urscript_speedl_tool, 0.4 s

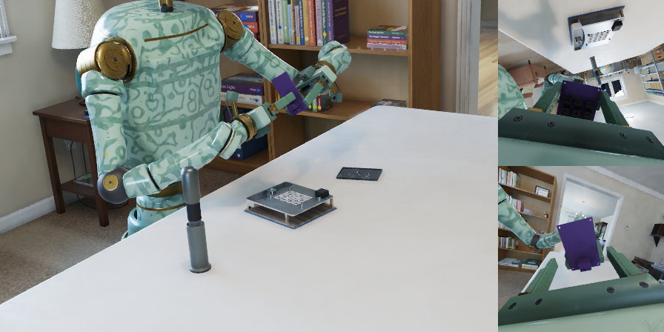R 40 483 1809, 69 -21 69, 57 -44 -70, 92. L 94 501 1841, -55 43 -72, 56 -45 -70, 71. Base. Camera 1476, -3 34 94, 100 8 0

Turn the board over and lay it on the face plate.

speedl(in_tool([0.001, 0.002, 0.073, 0.00, 0.00, 0.00]), a=5) # right
rq_move(42) # right
speedl(in_tool([0.000, 0.000, 0.000, 0.00, 0.00, 0.00]), a=5) # left
rq_move(103) # left
set_base([0.000, 0.000, 0.000])
